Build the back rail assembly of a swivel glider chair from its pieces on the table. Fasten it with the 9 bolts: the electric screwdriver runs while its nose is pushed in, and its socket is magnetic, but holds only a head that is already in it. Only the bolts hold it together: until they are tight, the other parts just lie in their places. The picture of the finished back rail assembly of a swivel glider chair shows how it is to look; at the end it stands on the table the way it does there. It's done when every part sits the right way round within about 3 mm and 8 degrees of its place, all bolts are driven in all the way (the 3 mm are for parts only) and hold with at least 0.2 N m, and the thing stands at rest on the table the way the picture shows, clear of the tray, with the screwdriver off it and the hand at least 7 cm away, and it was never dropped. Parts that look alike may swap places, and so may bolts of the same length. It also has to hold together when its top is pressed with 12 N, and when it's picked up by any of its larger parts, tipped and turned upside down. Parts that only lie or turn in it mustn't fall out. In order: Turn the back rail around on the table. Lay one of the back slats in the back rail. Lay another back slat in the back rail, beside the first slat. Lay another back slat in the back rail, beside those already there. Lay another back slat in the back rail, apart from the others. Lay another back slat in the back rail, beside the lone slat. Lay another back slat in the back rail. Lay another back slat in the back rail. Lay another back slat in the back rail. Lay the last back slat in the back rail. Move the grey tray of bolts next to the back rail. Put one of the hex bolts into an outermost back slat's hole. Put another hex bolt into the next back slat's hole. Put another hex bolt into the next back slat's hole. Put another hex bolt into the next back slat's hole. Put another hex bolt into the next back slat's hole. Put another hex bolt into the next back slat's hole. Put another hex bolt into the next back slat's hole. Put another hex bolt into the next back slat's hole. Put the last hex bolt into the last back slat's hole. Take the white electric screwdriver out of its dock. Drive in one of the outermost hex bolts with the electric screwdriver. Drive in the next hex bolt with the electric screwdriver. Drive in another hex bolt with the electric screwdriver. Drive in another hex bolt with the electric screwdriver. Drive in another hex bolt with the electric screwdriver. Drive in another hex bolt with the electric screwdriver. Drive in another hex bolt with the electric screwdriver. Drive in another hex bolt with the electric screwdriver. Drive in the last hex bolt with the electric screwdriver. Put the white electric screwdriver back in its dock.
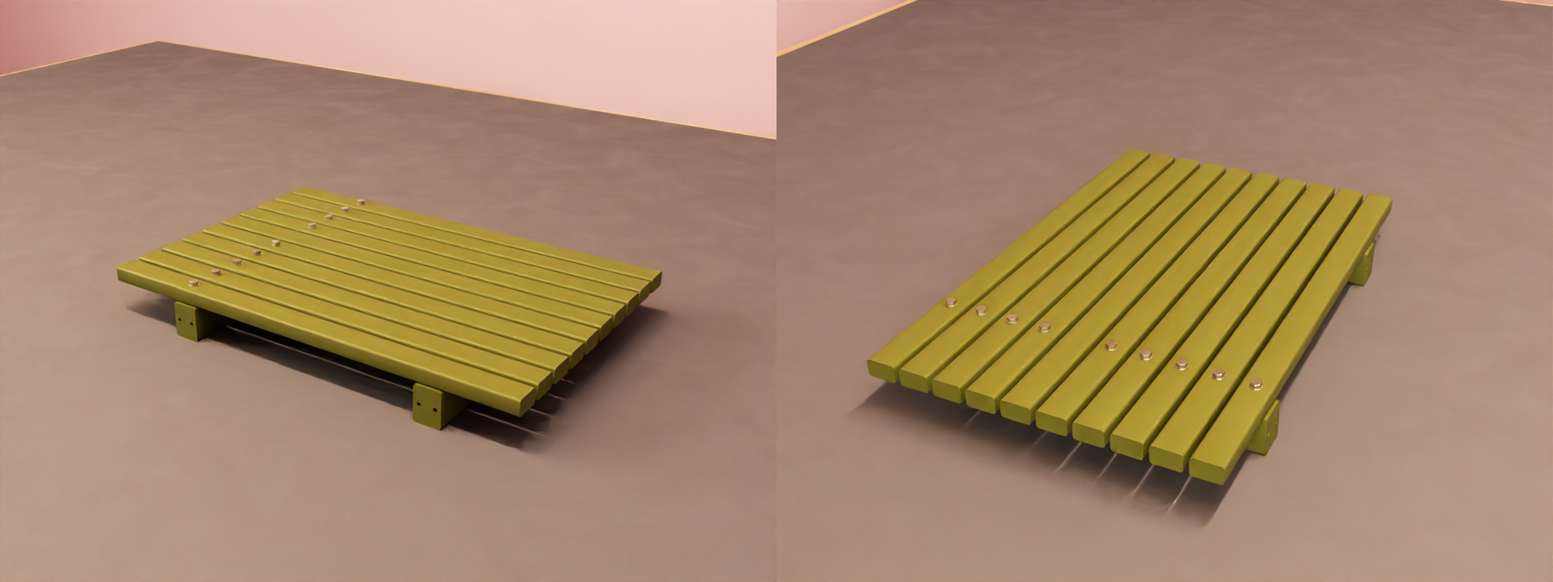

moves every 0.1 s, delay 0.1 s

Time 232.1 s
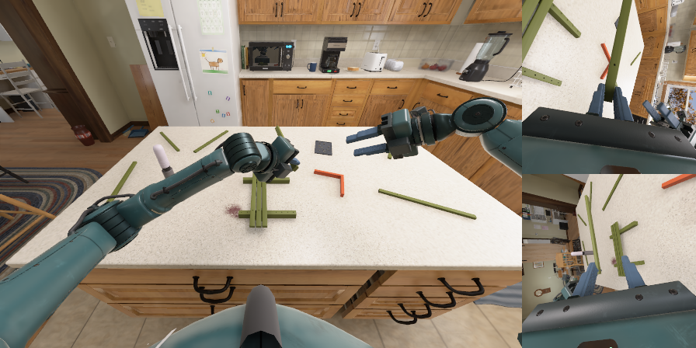C539 R562561353437561548570571503045e627553262 L523574348556562556568428511017e425572299 E500539

R500510489508499473500 L463530487501505525500
R500510489508498473500 L464529486501505525500
R500509489508498473500 L463528487501504525500
R500508490507499473500 L462529488501504525500
R500507491507499476500 L462529488501504525500
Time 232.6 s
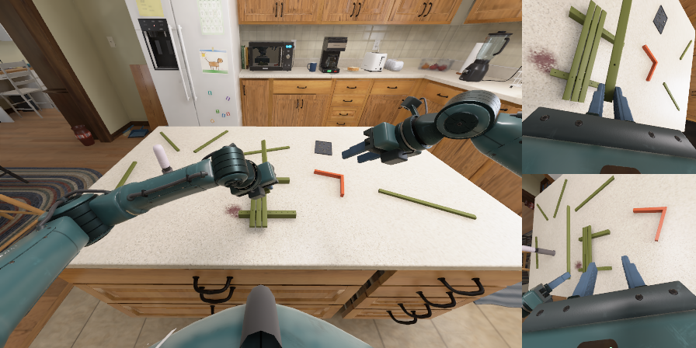C539 R563566348471577557596527512045e627549263 L503590341527580554594466504017e414566298 E500539

R499505492506499480500 L464529489501504523500
R500504494504499485500 L470529491501503520500
R500502497502500491500 L477528492501502515500
R500502499501500496500 L486528495501502510500
L492527498500501506500
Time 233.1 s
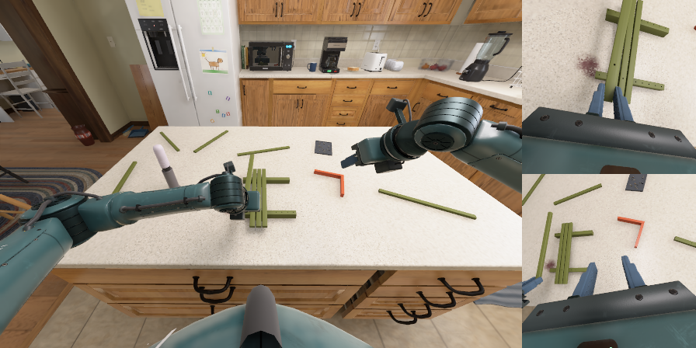C539 R564567345493577563599498514045e625549267 L486606336500584554600502497017e409565297 E500539

L497524499500500502500
L500520499
L500514499
L500508500
L501504500
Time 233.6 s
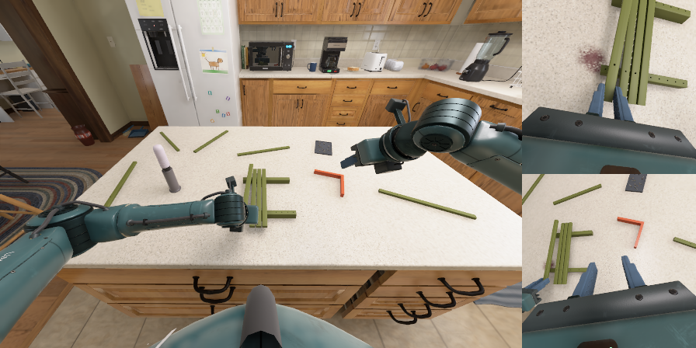C539 R563567345493577563599497514045e625549268 L485617335498584554600505497017e409569295 E500539

hold
hold
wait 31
L499501501
L499502501
L499504501
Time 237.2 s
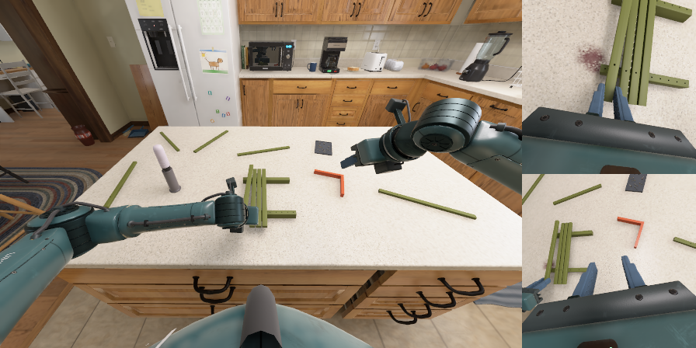C539 R563567345493577563599498514045e625549268 L485618336498584554600505497017e409570294 E500539

L500505500499500501500
L499505500
L499505501499499500500
L499505501
L500504500500500500500
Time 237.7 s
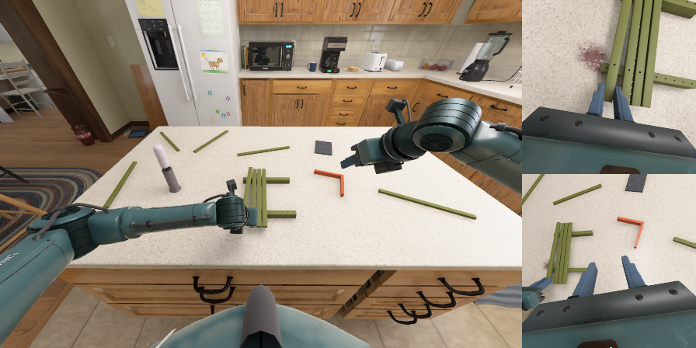C539 R563567345493577563599498514045e625549268 L485620336497585552600505498017e409570294 E500539

L500504500
L500503500
L500503499
L500504499
hold
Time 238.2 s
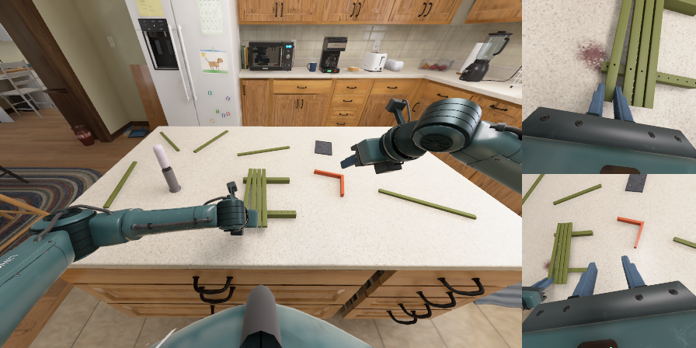C539 R563567345493577563599498514045e625549268 L485622336497585553600505497017e410571294 E500539

L500502500
hold
hold
R500500500
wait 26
L499501500
L498501500499500500515
L498501500499500500504
hold
L501499501
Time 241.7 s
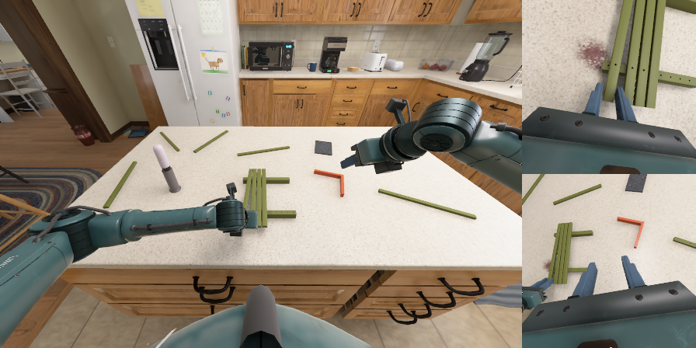C539 R563567345493577563599498514045e625549268 L484623336497585552600505497022e409571293 E500539

hold
L500497500
L499494499
L500490500
L500488500
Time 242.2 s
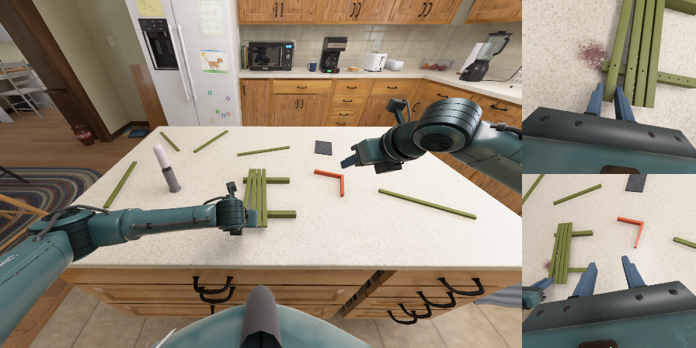C539 R563567345493577563599498514045e625549268 L484622336497585552600505497021e409571294 E500539

L499489499500498500500
L495494498500496500500
L492497498500496500500
L489498499
L486500500
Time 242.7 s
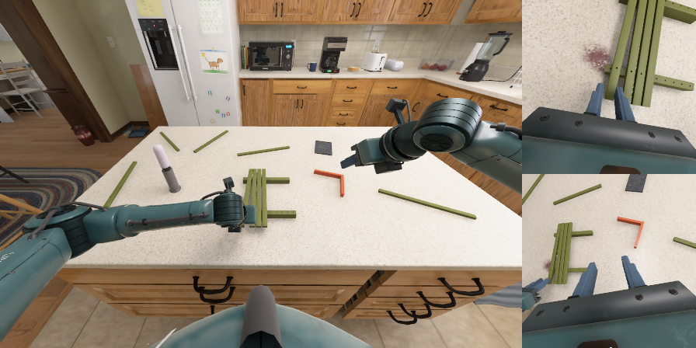C539 R563567345493577563599498514045e625549268 L483617335495585552600505501021e408569294 E500539

L484502500
L487505500
L493508500
L497509501
L499509501
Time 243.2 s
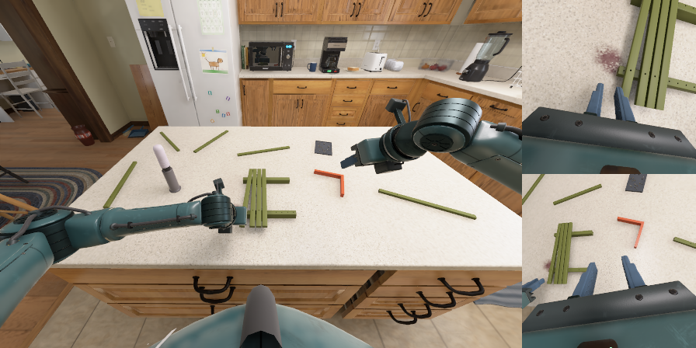C539 R563567345493577563599498514045e625549268 L476619335495585552600505502021e403569291 E500539

L502507500
L506504499
L508502500
L508501500
L507500500
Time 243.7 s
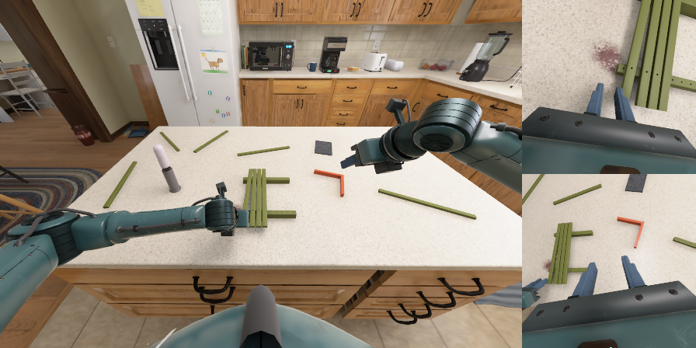C539 R563567345493577563599498514045e625549268 L478622335495585552600505502021e404570291 E500539

L506499500
L503499500
hold
hold
hold
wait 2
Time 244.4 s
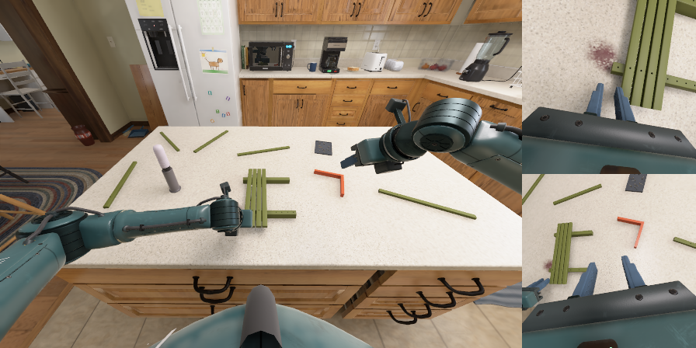C539 R563567345493577563599498514045e625549268 L480622335495585552600505502021e407571292 E500539

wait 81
L499498500
L498494500
L496486501
L494479501500500500504
L488476502501499500500
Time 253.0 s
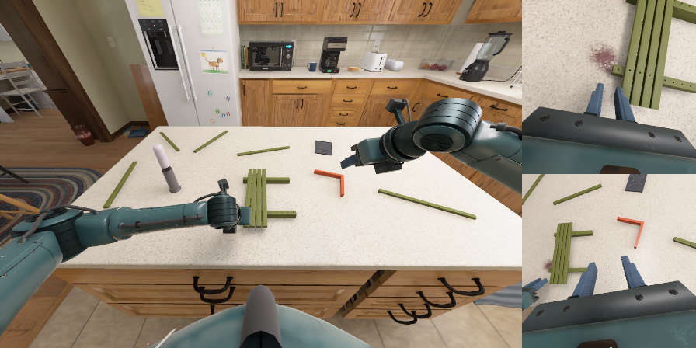C539 R563567345493577563599498514045e625549268 L479618335495585552600505502021e405569292 E500539

L480478503503499500500
L467485504504499501500
L458492505505498501508
L452497506505498500500
L448499506506498500503
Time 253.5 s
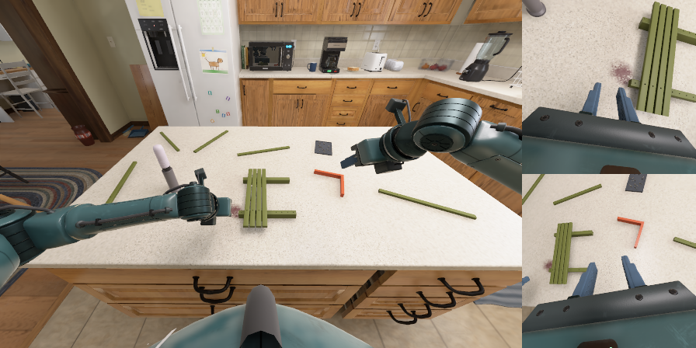C539 R563567345493577563599498514045e625549268 L463609337493582557600506504029e394563287 E500539

L448500507506498501500
L448501507506498501503
L449502507506498501500
L449502508506498500503
L449501509506497500500
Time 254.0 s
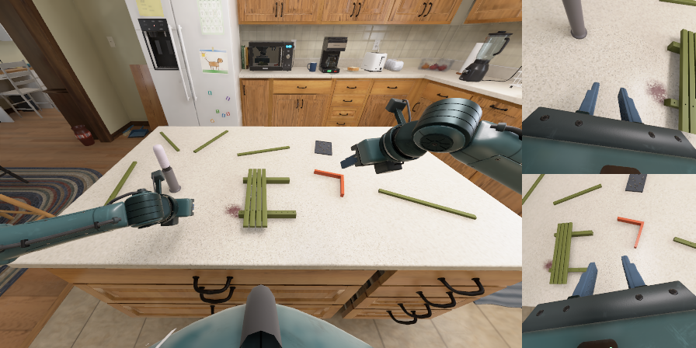C539 R563567345493577563599498514045e625549268 L435610341490575566599506509038e376557268 E500539

L448501509506497501503
L448502507506498501500
L448502506506498501504
L448502506506498500500
L448502507507498500500
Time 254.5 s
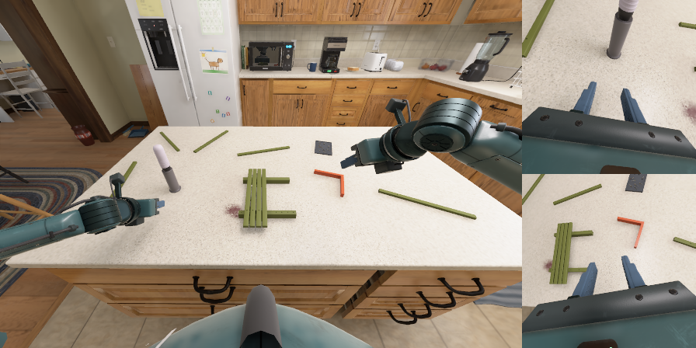C539 R563567345493577563599498514045e625549268 L408611346486567573599506513045e368550251 E500539

L448502507507498501500
L450502507506497501500
L449502506506497501500
L448502506506498500500
L448502506506498500500
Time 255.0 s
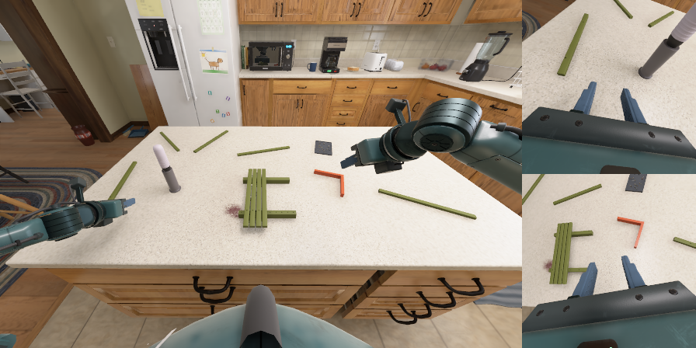C539 R563567345493577563599498514045e625549268 L380612349482558580598505518045e366546243 E500539

L449500506506498501500
L455500505505498501500
L461500504505498500500
L471501504504498500500
L481501503
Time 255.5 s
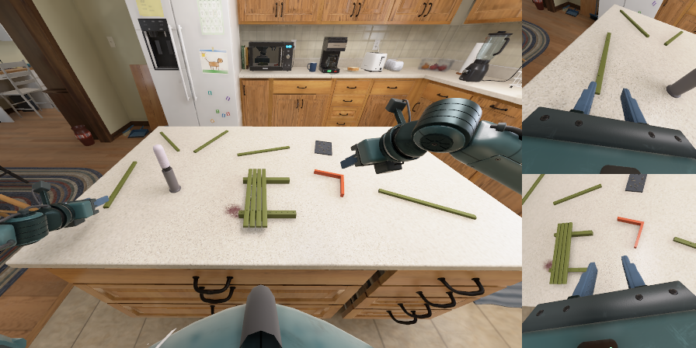C539 R563567345493577563599498514045e625549268 L356613352479549584598503522045e366546241 E500539

L490500501501499501500
hold
hold
hold
hold
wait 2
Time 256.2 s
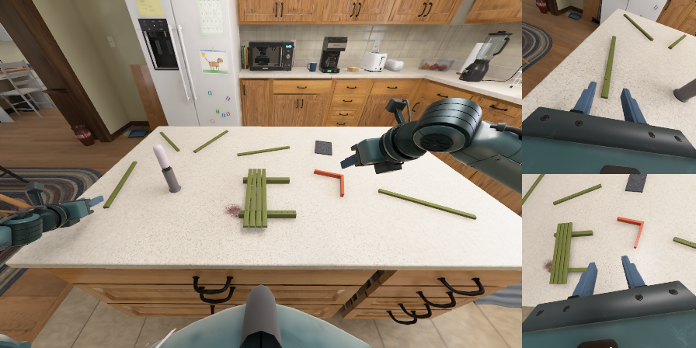C539 R563567345493577563599498514045e625549268 L352613353478548585597504523045e366547242 E500539

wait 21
L500501501500500500503
L499503506
L499506512500500500491
L498511519
L496514525501501500492
L495517528
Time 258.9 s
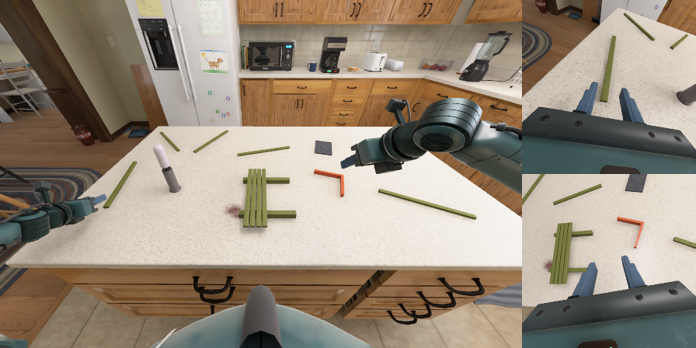C539 R563567345493577563599498514045e625549268 L351616358478548585597504523038e367551246 E500539

L495518527
L496515523
L496514517
L497513510
L499512505
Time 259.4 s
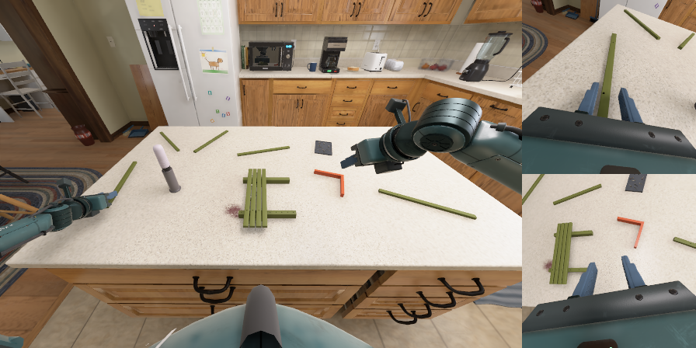C539 R563567345493577563599498514045e625549268 L349624371479547586597503522037e374562260 E500539

L499509502
L499506501
L499504500
hold
hold
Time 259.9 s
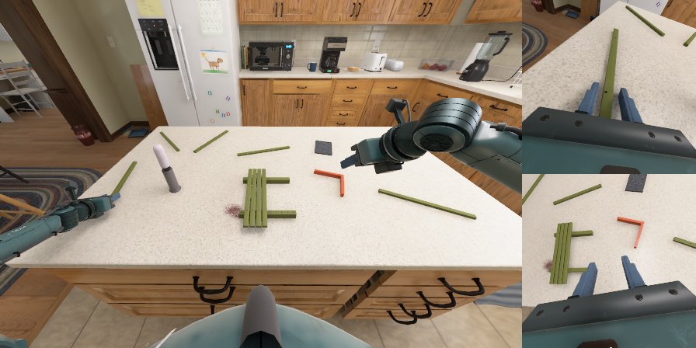C539 R563567345493577563599498514045e625549268 L348628372479547585597503522037e377566262 E500539

L500501500500500499477
hold
hold
hold
hold
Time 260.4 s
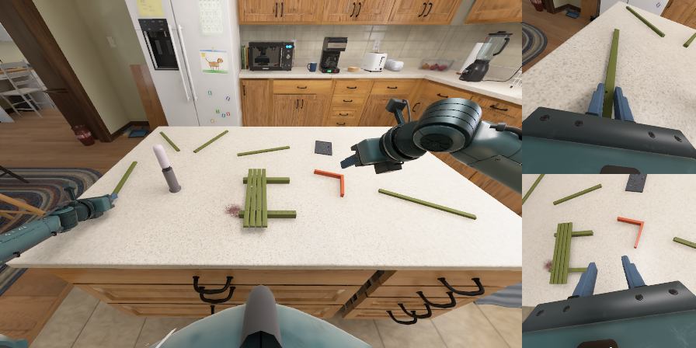C539 R563567345493577563599498514045e625549268 L348628372479547586597503522018e377567262 E500539

L501501501499500500491
L501501501499500500491
L501501501500500500491
hold
hold
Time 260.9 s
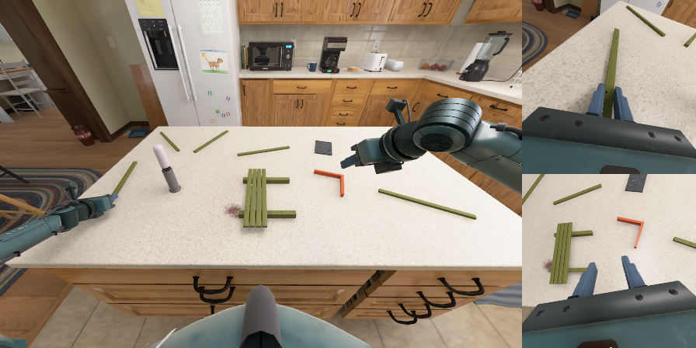C539 R563567345493577563599498514045e625549268 L348628372479548585597503523017e377566262 E500539

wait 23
L500501500
hold
hold
hold
hold
hold
hold
hold
hold
hold
hold
hold
hold
L500500500
R499499499499499500500 L500497500
R498498498499498500500 L501492500
R496496498499497501500 L500484500
R495494497498497502500 L500476500
R494493496497496502500 L499467501
R493492495496495502500 L499461501
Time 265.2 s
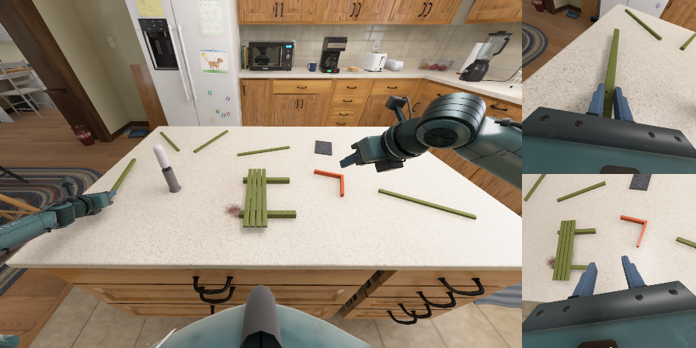C539 R562566344490579561598499518045e625548268 L349623372479548585597503523017e374560261 E500539

R493493496497495502500 L499460500
R493493497497496502500 L500463500500501500500
R493493497497496502500 L500463501
R494493497498496502500 L499463500
R495494496498496502500 L499462499
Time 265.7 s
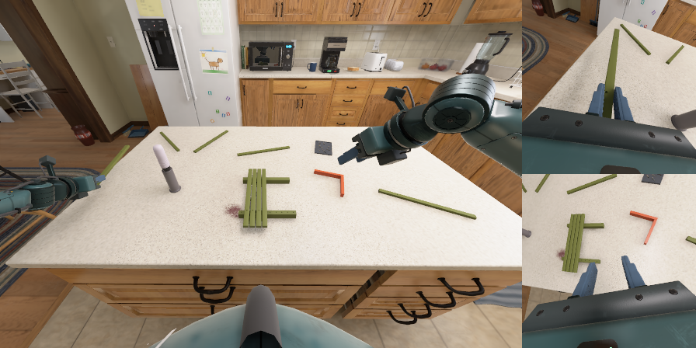C539 R558562342482582555597504526045e624547270 L349603372480548585598503522017e370540261 E500539

R496496497498497502500 L499469499e500476496
R497497498 L499479500
R498498499499499501500 L499485500
R498497499 L499485500e498498494
R499498499499499501500 L500486500
